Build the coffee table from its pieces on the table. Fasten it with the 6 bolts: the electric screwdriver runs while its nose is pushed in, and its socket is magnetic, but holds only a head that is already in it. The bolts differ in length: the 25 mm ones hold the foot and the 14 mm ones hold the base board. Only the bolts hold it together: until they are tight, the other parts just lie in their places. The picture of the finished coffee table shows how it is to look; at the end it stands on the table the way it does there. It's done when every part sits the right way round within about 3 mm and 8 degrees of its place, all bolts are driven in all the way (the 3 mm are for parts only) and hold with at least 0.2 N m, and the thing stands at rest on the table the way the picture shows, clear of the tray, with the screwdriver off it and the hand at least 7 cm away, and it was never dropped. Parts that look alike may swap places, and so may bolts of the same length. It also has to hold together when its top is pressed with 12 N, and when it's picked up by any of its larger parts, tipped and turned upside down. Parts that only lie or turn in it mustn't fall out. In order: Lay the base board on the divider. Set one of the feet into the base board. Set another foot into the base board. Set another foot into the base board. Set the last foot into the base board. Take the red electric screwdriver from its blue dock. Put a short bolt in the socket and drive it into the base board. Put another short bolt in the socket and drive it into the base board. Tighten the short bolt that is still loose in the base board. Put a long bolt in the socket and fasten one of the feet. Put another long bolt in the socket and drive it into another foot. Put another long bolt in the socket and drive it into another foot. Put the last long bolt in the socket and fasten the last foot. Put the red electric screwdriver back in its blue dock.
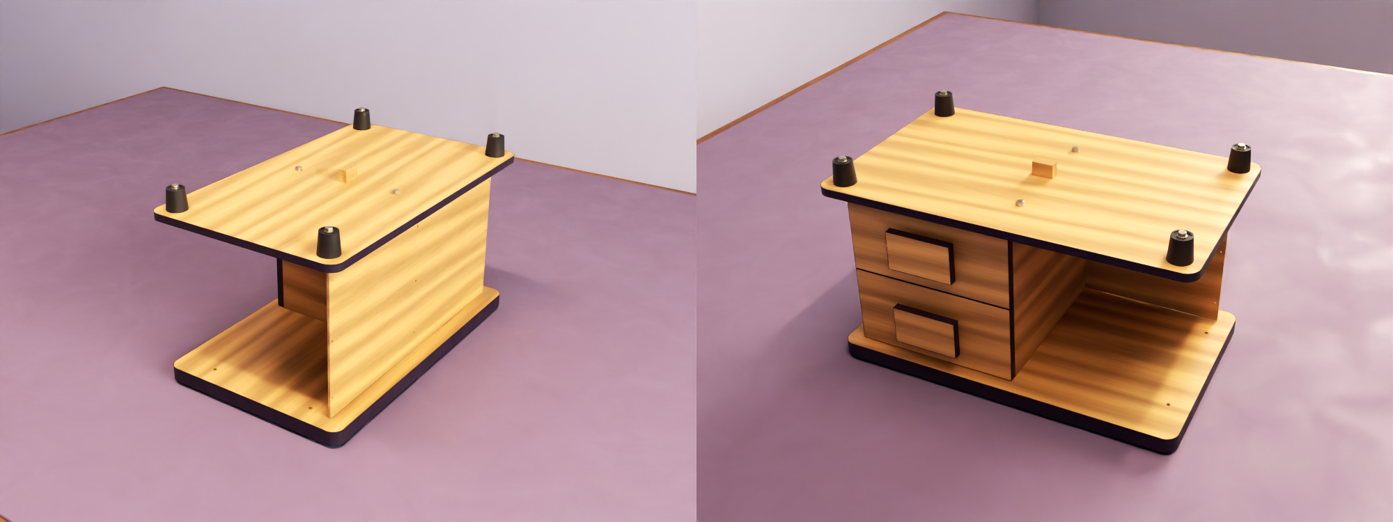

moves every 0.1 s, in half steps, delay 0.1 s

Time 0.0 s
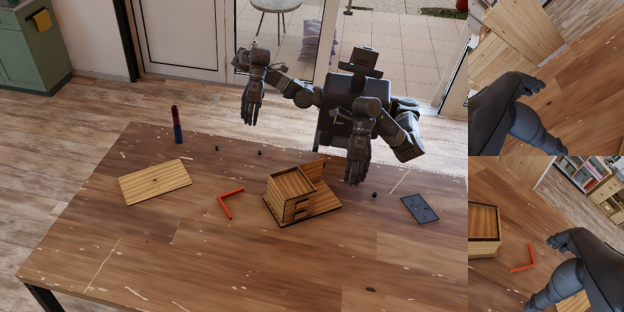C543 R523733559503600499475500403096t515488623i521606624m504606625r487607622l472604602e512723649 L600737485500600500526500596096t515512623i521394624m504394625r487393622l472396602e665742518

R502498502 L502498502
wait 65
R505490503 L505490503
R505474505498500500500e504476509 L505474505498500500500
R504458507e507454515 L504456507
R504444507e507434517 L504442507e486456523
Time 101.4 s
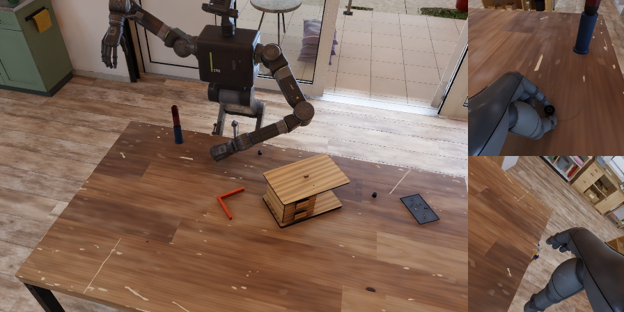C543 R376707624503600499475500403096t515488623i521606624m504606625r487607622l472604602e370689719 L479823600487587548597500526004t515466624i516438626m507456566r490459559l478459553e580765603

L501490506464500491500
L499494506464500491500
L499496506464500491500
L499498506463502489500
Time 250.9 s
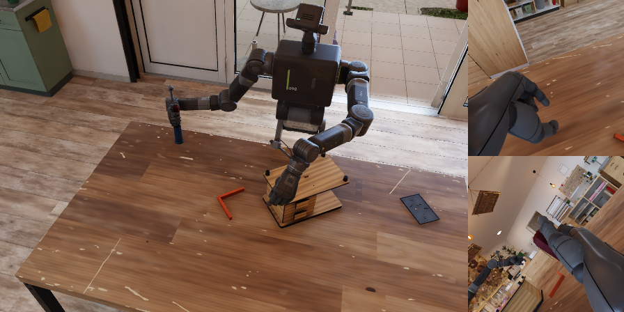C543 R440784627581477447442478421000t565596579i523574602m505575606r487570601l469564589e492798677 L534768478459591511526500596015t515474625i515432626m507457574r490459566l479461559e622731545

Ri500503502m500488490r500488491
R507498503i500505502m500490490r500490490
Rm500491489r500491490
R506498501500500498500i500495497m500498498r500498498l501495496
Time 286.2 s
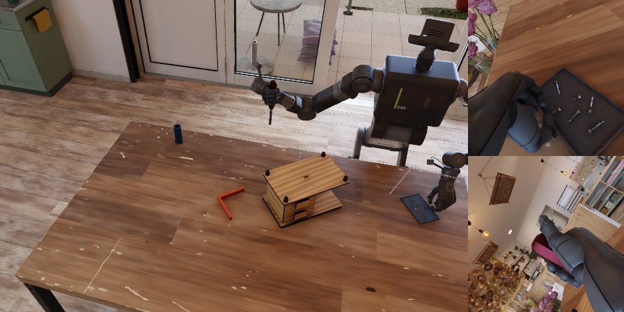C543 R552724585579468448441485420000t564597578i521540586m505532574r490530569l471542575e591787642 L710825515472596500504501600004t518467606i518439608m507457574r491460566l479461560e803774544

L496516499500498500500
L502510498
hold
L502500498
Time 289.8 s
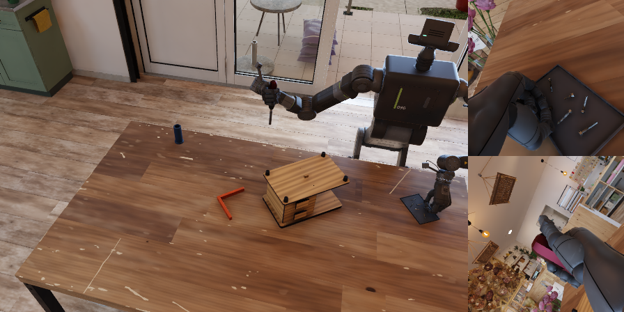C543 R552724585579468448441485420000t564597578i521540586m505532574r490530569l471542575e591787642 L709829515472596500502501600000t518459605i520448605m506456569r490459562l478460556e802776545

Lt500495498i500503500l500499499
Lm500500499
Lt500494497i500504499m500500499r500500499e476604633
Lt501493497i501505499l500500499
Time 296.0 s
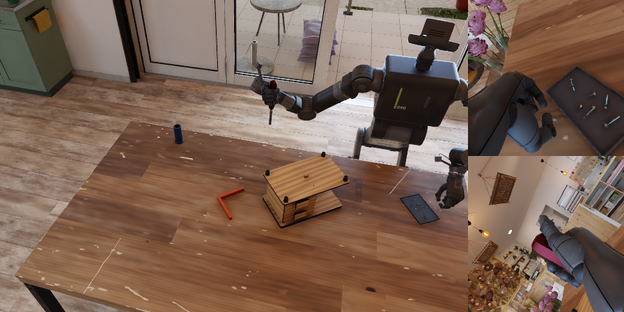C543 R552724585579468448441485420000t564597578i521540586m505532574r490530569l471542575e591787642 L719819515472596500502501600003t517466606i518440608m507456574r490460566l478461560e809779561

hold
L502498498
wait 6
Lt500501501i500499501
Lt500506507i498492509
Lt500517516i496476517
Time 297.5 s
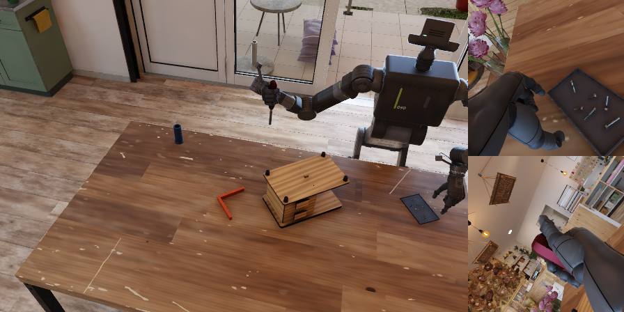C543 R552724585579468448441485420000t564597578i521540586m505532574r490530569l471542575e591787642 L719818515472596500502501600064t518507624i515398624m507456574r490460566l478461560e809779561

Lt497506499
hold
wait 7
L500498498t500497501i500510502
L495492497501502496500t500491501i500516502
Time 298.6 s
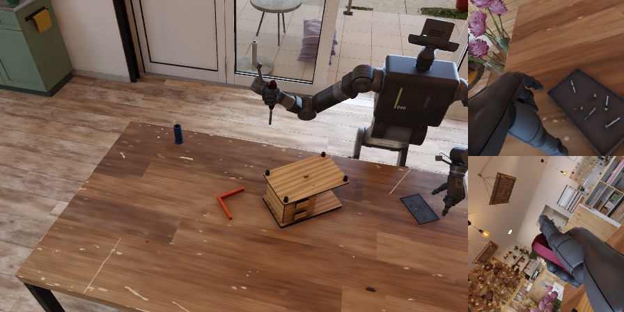C543 R552724585579468448441485420000t564597578i521540586m505532574r490530569l471542575e591787642 L719818515472596500502501600072t515512623i515395623m507456574r490460566l478461560e809779561

L487484496500502492500t500489501i500517501
L470474494499504486500t500488500i500513500
L457468490500506478500t500488500i500512500
L449472490500508471500t500487500i500513500
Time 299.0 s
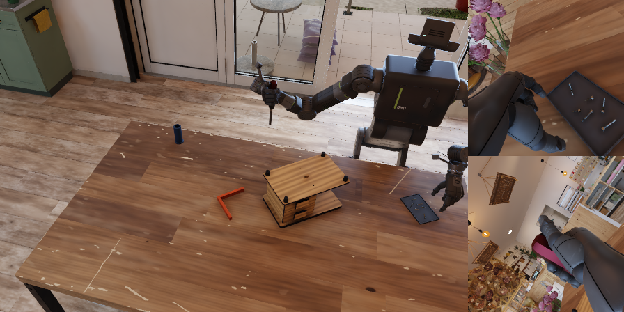C543 R552724585579468448441485420000t564597578i521540586m505532574r490530569l471542575e591787642 L715814514480598500505501600048t515499624i515415625m507456574r490460566l478461560e799785554

L451480491500508471500t500487500i500512500e405528433
L462488495500506478500t500488500i500512500
L475496497499504486500t500490500i500512500
L489500498499502494500t500491500i501512500
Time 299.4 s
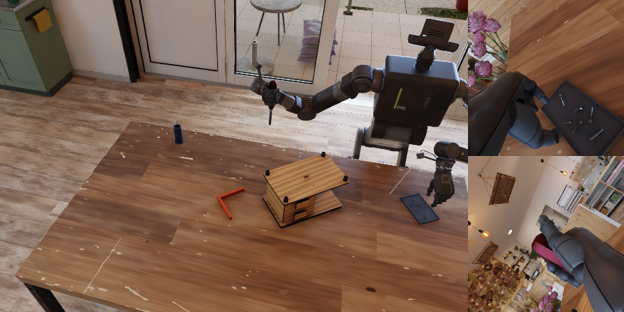C543 R552724585579468448441485420000t564597578i521540586m505532574r490530569l471542575e591787642 L706811513498600500509500600025t515484624i515430625m507456574r490460566l478461560e783790543

Lt500490500i500506500
L502498500500500500500t500490500i501505500
Lt500489500i500503500
L500500498t500498499i501505499
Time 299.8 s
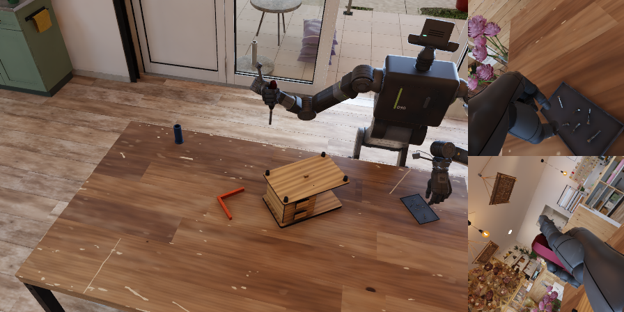C543 R552724585579468448441485420000t564597578i521540586m505532574r490530569l471542575e591787642 L705811513500600500510500600009t515472624i516440626m507456574r490460566l478461560e782790543

Lt501489496i502514495m500500498r500500498l501500498
L502500498t502480493i504522491m500500497r500500497l501500497
Lt503475491i505523489m500500497r500500497
Lt502481492i503516491m500500497r500500497l501500497
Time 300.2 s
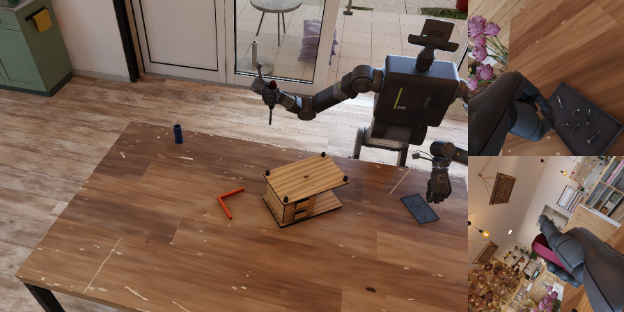C543 R552724585579468448441485420000t564597578i521540586m505532574r490530569l471542575e591787642 L705811513500600500510500600000t516462622i518452622m507456572r490460564l479461558e782790543

Li503516491m500500497r500500497
Lt502481492m500500497r500500497l500500498
Lt503483493i503515492m500500497r500500497l500500498
Lt502484494i502513493m500500497l500500498
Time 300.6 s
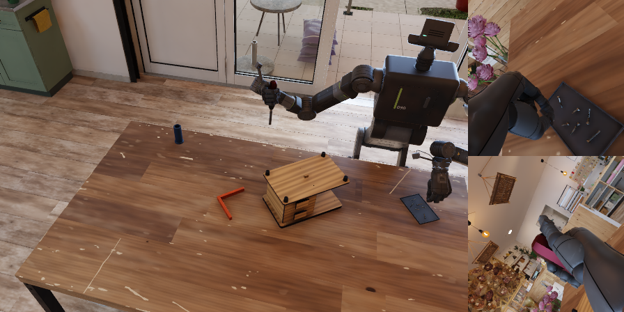C543 R552724585579468448441485420000t564597578i521540586m505532574r490530569l471542575e591787642 L705811513500600500510500600000t515461622i518452622m507456568r490460561l479461555e782790543

Lt500504502i498490503m499500506r500500505l500500504
hold
Lt500503502m500500506
Lm500500502r500500502l500500502
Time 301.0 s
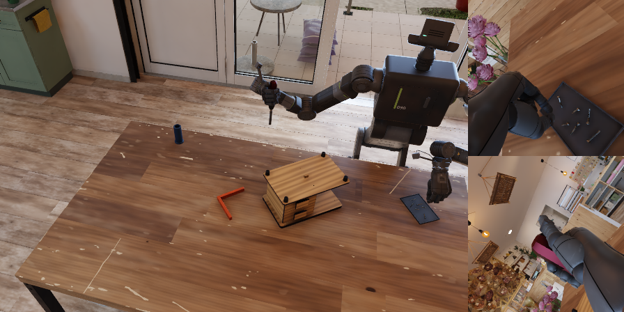C543 R552724585579468448441485420000t564597578i521540586m505532574r490530569l471542575e591787642 L705811513500600500510500600000t515463623i516444625m506456573r490460565l479461558e782790543

Lm500500501r500500501
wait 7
L496508499500504500500
L488516500500508500500
L478528500500512500500
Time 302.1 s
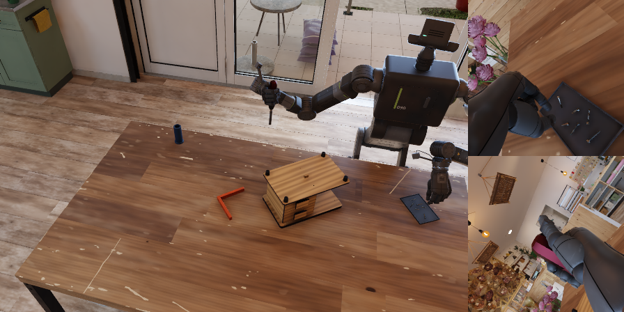C543 R552724585579468448441485420000t564597578i521540586m505532574r490530569l471542575e591787642 L704813513500600500513500599000t515464624i516442625m506456574r490460566l478461559e782790543

L471538500500514500500
L474540501500514500500
L482536502500510500500
L492526500
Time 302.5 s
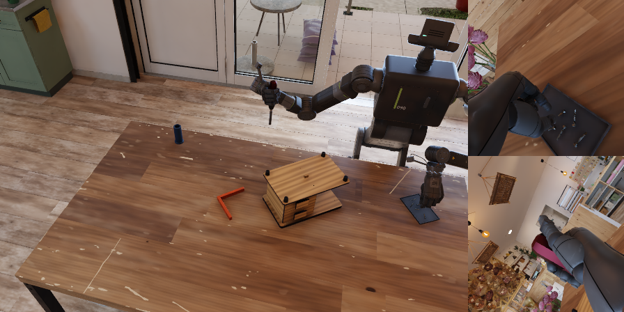C543 R552724585579468448441485420000t564597578i521540586m505532574r490530569l471542575e591787642 L699821514500600500522500598000t515464624i516442625m506456574r490460566l478461559e781792545

L497518496
L502510498
hold
hold
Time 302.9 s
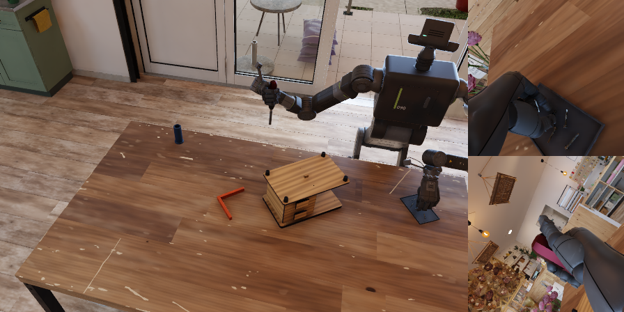C543 R552724585579468448441485420000t564597578i521540586m505532574r490530569l471542575e591787642 L698823514500600500522500598000t515464624i516442625m506456574r490460566l478461559e781792546

L502500498
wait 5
L502502498
L502506498
L502508498
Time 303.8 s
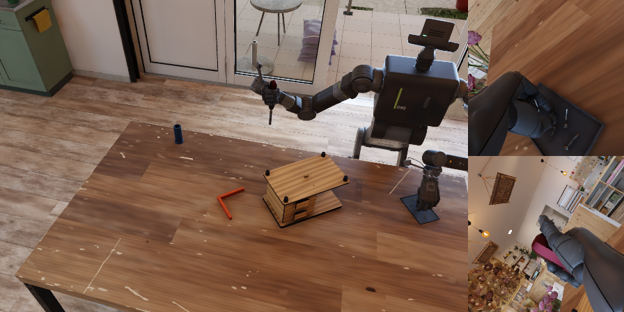C543 R552724585579468448441485420000t564597578i521540586m505532574r490530569l471542575e591787642 L698824514500600500522500598000t515464624i516442625m506456574r490460566l478461559e781792546

L502506500
L502500498
hold
L502500498
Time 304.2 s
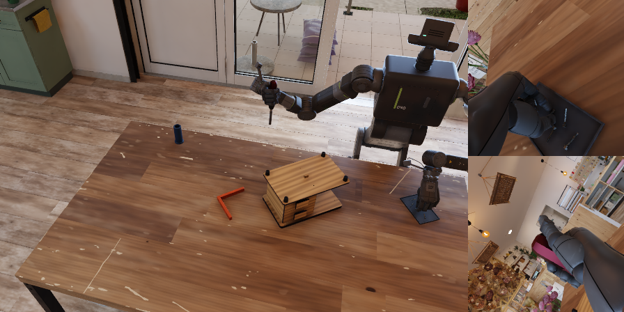C543 R552724585579468448441485420000t564597578i521540586m505532574r490530569l471542575e591787642 L698824514500600500522500598000t515464624i516442625m506456574r490460566l478461559e781792546

hold
hold
Lt500501500
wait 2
Li500499500
Lt501496499i501503499
Lt501491498i501507498m500500497r500500497l500499498
Lt501489497i501510497l501500497
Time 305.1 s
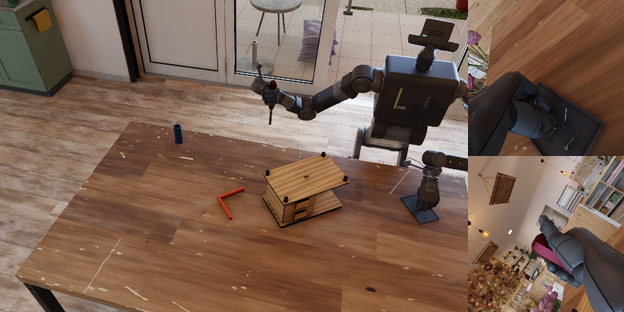C543 R552724585579468448441485420000t564597578i521540586m505532574r490530569l471542575e591787642 L698824514500600500522500598000t515461623i517445624m506456573r490460565l478461559e781792546

L502498498m500500497r500500497l501499497
L502500498t501494498i501506498m500500497r500500497l501499498
Li501506498m500500497r500500497l501499498
Lt501493498m500500497r500500497l500500498
Li501506498m500500497r500500497l500500498
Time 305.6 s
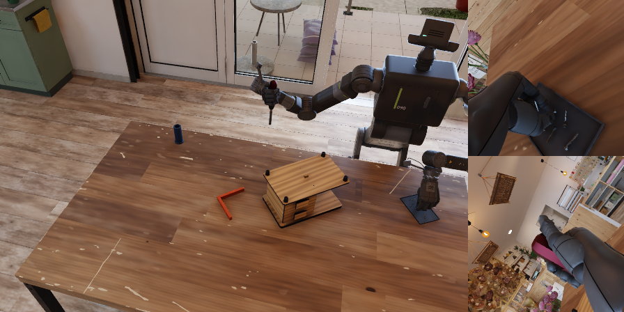C543 R552724585579468448441485420000t564597578i521540586m505532574r490530569l471542575e591787642 L698824514500600500522500598000t515458623i517448624m506456569r490460561l479460555e781792546

Lm500500497l500500498
Lt500497499i500503499m500500497r500499498l500499498
Ll500499499
Lm501500500r499498500
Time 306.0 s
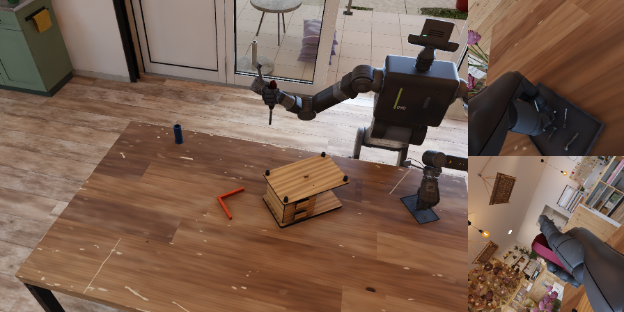C543 R552724585579468448441485420000t564597578i521540586m505532574r490530569l471542575e591787642 L698824514500600500522500598000t515459623i517447624m506456565r490459558l478459552e781792546

Lt501496499i501504499m500500501l500500501
L499498494t501495498i501505498
L497496486t501493498i501506498m500500499r500499500l501500500
L497496484t500495498i500505498m500500499l500500499
L497498486t501494498i501506498r500500499
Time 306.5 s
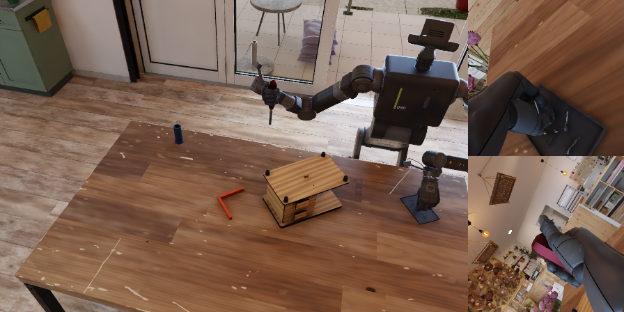C543 R552724585579468448441485420000t564597578i521540586m505532574r490530569l471542575e591787642 L698824512500600500522500598000t515458623i517447624m507456565r490458558l479459553e780792545

L498500488t501493497i501507497m500500499r500500499
L500500488t501492497r500500498
L500500488t501493498m500500498r500499499l500500499
L500500488t501496499i501504499m500500499l501500500
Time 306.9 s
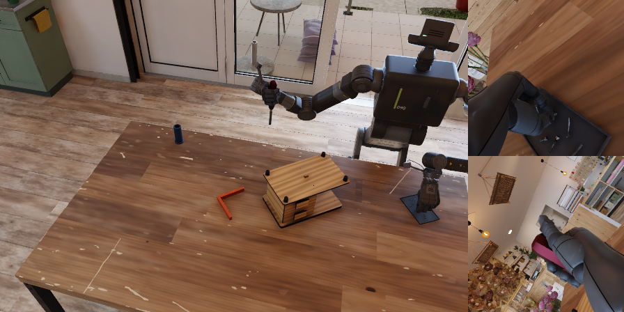C543 R552724585579468448441485420000t564597578i521540586m505532574r490530569l471542575e591787642 L697824509500600500522500598000t515458623i517448624m507455564r490457557l478459551e780792544

L500500488m500500501r500500501
L500500488t501494498i501505498m500500501
L498500488t501492497i501507497r499500500
L498500488i501508497m500500499r500500499
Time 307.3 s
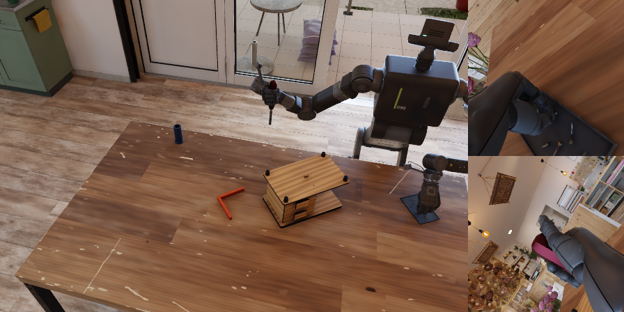C543 R552724585579468448441485420000t564597578i521540586m505532574r490530569l471542575e591787642 L696824507500600500522500598000t515458623i517448624m507455564r490457557l479459552e779792543

L500500490t501492497l500499499
Lr500499499
Lt501494498i501506498r500499500l500500501
Lt500499499i500501499m500502503r500500503
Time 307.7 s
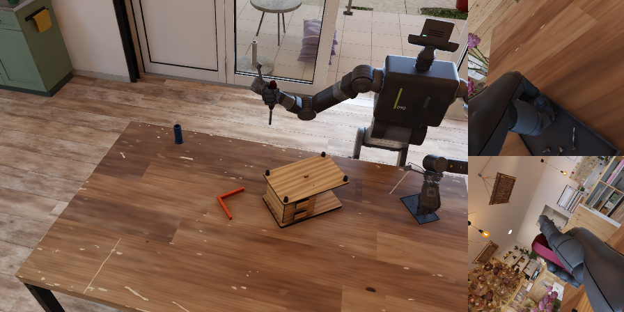C543 R552724585579468448441485420000t564597578i521540586m505532574r490530569l471542575e591787642 L696824506500600500522500598000t515458623i517447624m507455564r490457557l478458551e779792543

L502494500t500504501i499496501m500501507r500501505l501501504
L502484502t500506501i499495501m499500509r500503507l501502506
L508476500501496506500r500502506l500501503
L516474497502488512500m500500504r500502503l500500502
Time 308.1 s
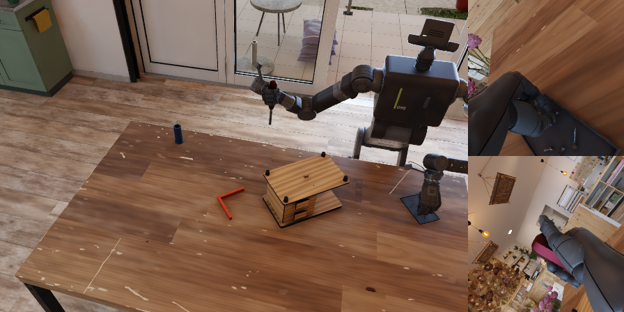C543 R552724585579468448441485420000t564597578i521540586m505532574r490530569l471542575e591787642 L697820507498600500520500598000t515464624i516443625m506456573r490460564l479460557e779791543

L526480497503480516500m500500502r500500502l500500502
L531492502504474520500l500500502
L535502503503472524500
L537504503501472524500l500501501e545500540
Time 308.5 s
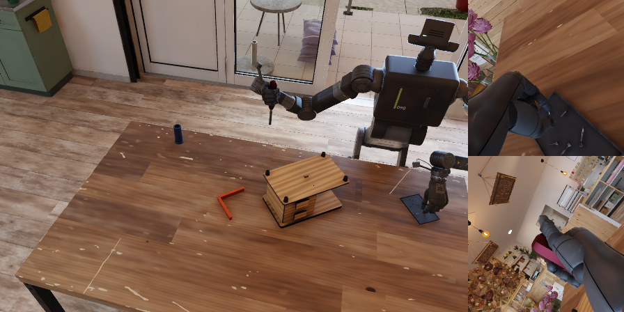C543 R552724585579468448441485420000t564597578i521540586m505532574r490530569l471542575e591787642 L702818507485599501504500600000t515464624i516442625m506456574r490460566l478460559e785792548

L533504504498474523500
L525502503497480517500
L515502501500488510500
hold
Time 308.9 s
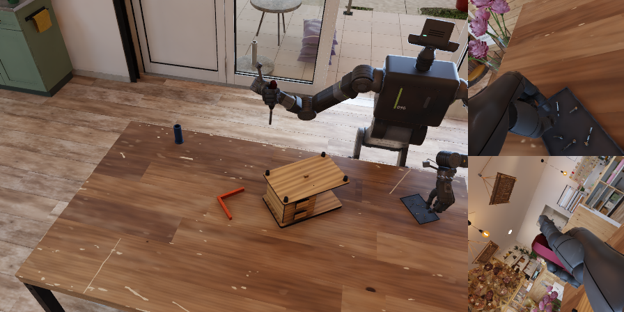C543 R552724585579468448441485420000t564597578i521540586m505532574r490530569l472542575e591787642 L706819508473596497489500599000t515464624i516442625m506456574r490460566l478461559e792792555

hold
hold
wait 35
Lt499505502i499493502
Lt499519503i498477503
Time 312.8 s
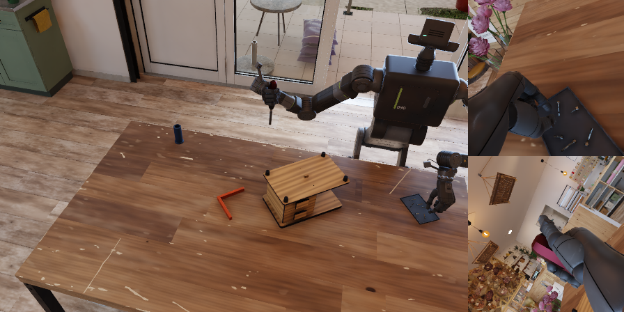C543 R552724585579468448441485420000t564597578i521540586m505532574r490530569l471542575e591787642 L706819508472596497489500599002t515465625i516441626m506456574r490460566l478461559e792792555

Lt499535501i498462500
Lt501540497i500461496
Lt501530496
hold
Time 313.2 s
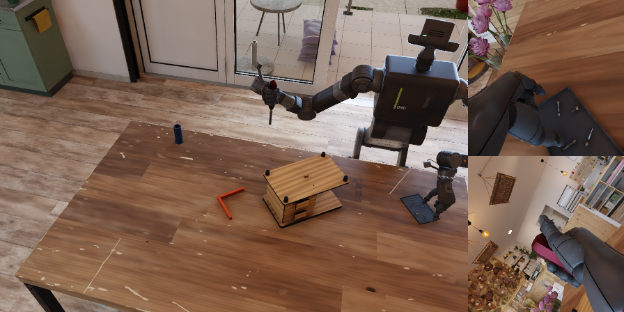C543 R552724585579468448441485420000t564597578i521540586m505532574r490530569l471542575e591787642 L706819508472596497489500599068t515509624i515396624m506456574r490460566l478461559e792792555

hold
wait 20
Lt500499500i500504501
L500502498t500494502i500512502
L495504497t500489501i500517497
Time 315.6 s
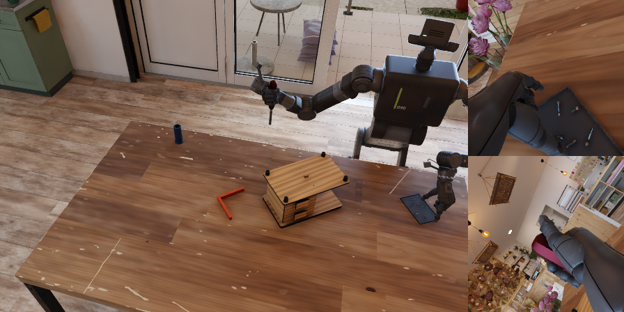C543 R552724585579468448441485420000t564597578i521540586m505532574r490530569l472542575e591787642 L706819508472596497489500599064t515509624i515403625m506456574r490460566l478461559e792792555

L491506498500498500500t500486500i500514494
L489506498t500489498i500511488
L487508498t500491493i502511486
L487508496500498500500t500489486i502511489
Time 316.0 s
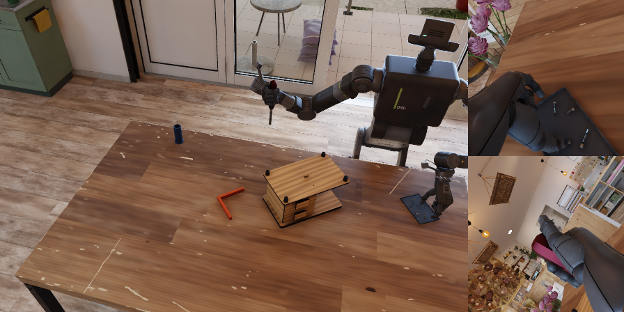C543 R552724585579468448441485420000t564597578i521540586m505532574r490530569l471542575e591787642 L704821508473596496488500599038t516493620i516422611m506456574r490460566l478461559e789793555

L487508498t500489485i501510495
L487506498t501489489i501509499
L487506498t501489495i501512500
L487506498500498500500t501490498i500505500
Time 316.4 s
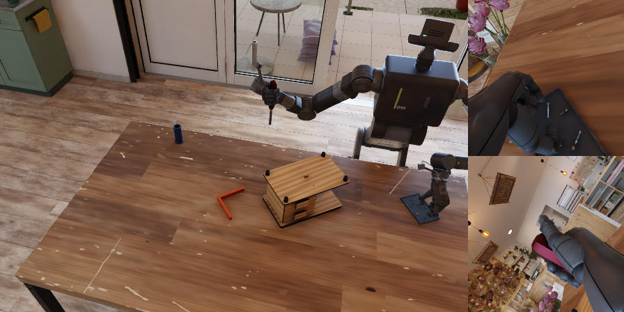C543 R552724585579468448441485420000t564597578i521540586m505532574r490530569l471542575e591787642 L701822507473596496488500599020t516480607i517433608m506456574r490460566l478461559e786795555

L487508498t501490499i501505500
L487506498
L487506496t501494500
L487510498500498500500t500502499i501504498
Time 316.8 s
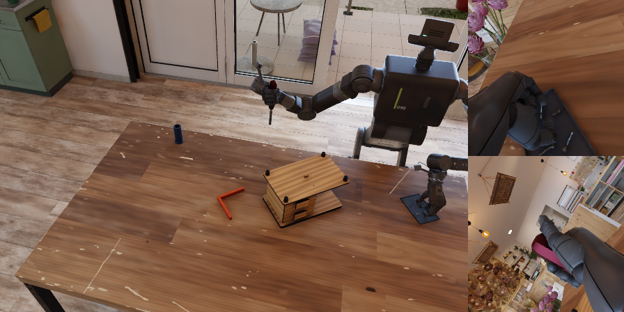C543 R552724585579468448441485420000t564597578i521540586m505532574r490530569l471542575e591787642 L698824507473596496486500599007t518469606i518438608m506456574r490460566l478461559e782797555

L489512498t500497497i501508496m500500497r500500498l501500498
L492516500t501491495i502513493r500500497e494502499
L498518498t501487495i502512494m500500497r500500497l501499497
L502518500t500504503i499493504m500500499r500500499l500500499
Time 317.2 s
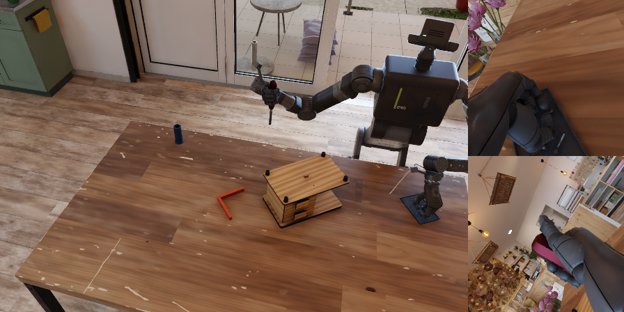C543 R552724585579468448441485420000t564597578i521540586m505532574r490530569l471542575e591787642 L696827507473596496486501599000t518462602i520449602m506456571r490460563l479460557e781797555

L504512499t500506504i498489506m500500502r500500502l500500502
Ll500500502
Lt500501501m500500502r500500502l500500502
Lm500500502r500500501
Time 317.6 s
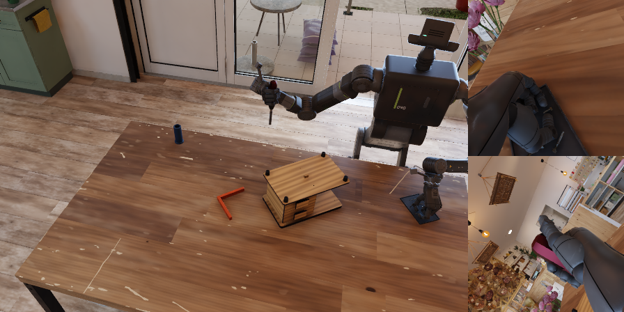C543 R552724585579468448441485420000t564597578i521540586m505532574r490530569l471542575e591787642 L696828508473596496486500599005t518468606i518438608m506457574r490460566l479461559e781797556

Lr500500501
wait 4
L500504498
L500506498
L502508500
L502508500
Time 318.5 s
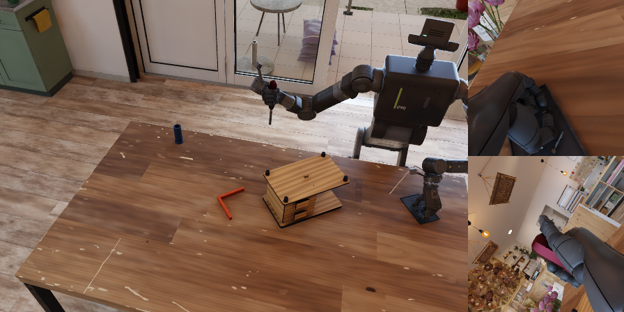C543 R552724585579468448441485420000t564597578i521540586m505532574r490530569l472542575e591787642 L696829508473596495486501599005t518468606i518438608m506457574r490460566l479461559e781798556

hold
Lt499500501
hold
Lt499498501i500502501
Lt500495498i500505498m500500499r500500499
Lt501489495i502510495m500500497r500500497l500500498
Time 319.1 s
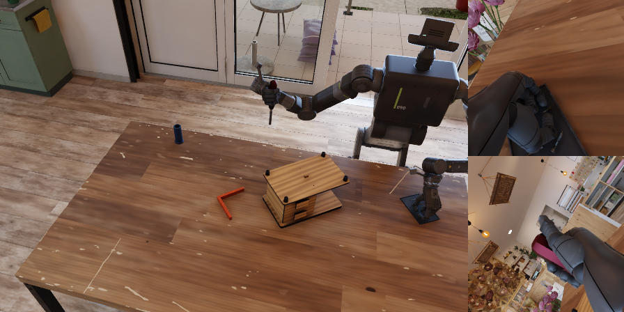C543 R552724585579468448441485420000t564597578i521540586m505532574r490530569l471542575e591787642 L696829508473596495486501599002t518466606i518440607m506457574r490460566l479461559e781798556

L502506498t501485493i502513493l501500497
Li502510495m500500497r500500497
L502502498m500500497r500500497l501499497
L502504498t501492497i502508497m500500497r500500497
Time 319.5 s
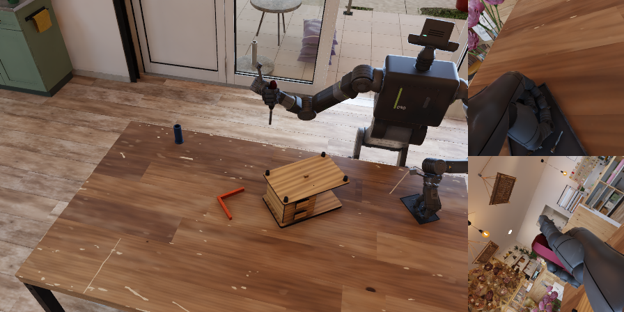C543 R552724585579468448441485420000t564597578i521540586m505532574r490530569l471542575e591787642 L696829508473596496486501599000t518459603i520445605m506457570r490460562l479461556e781798556

Lt500495498i500505498m500500497r500500497l500500498
L502506498t500498499i499503499m500500497r500500497l500500498
Lt500501500i498500500m500500497l500500498
Lt500502501i500498501
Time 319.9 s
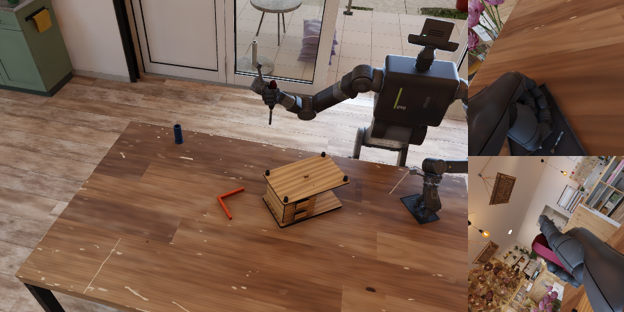C543 R552724585579468448441485420000t564597578i521540586m505532574r490530569l472542575e591787642 L696829507473596495486501599000t518459603i519446605m506457566r490460559l479460553e781798556

Lt500500501i500499501m500500501r500500501l500500501
Lt499501502i499499502m500500509r500500508l500501507
Lt500496499i500504499m500500506r500500505l500501505
Lt501491496i501509496m500499501r500499500l500500501
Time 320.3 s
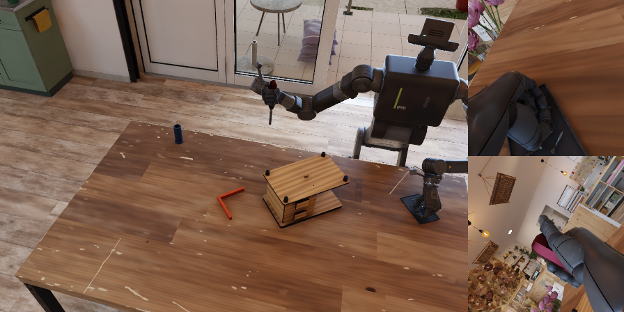C543 R552724585579468448441485420000t564597578i521540586m505532574r490530569l472542575e591787642 L696829507473596495486501599000t518459604i519446605m506457572r490460564l479461558e781798556

Lt502488494i502511494m500500497r500500497l501499497
Lm500500497r500500497
Li502511494m500500497r500500497l501499498
Lm500500497l500500498
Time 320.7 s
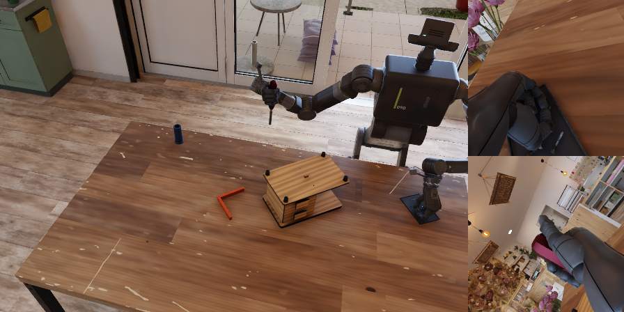C543 R552724585579468448441485420000t564597578i521540586m505532574r490530569l471542575e591787642 L696829507473596495486501599000t518459604i520446606m506457568r490460560l479460555e781798556

Lm500500497r500499497l500500498
L502506500t501488493m500500497l500500498
hold
Lm500499498r499499498l500499499
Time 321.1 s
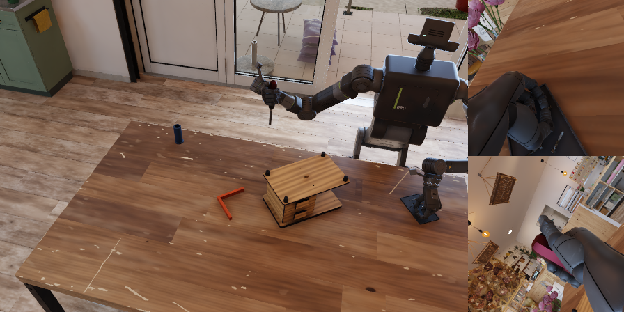C543 R552724585579468448441485420000t564597578i521540586m505532574r490530569l471542575e591787642 L696829507473596495486501599000t518459604i520446606m506456563r490458556l479459552e781798556

Ll500499499
Lm500499499r499499499
Lr500498499l500499499
hold
Le385584678
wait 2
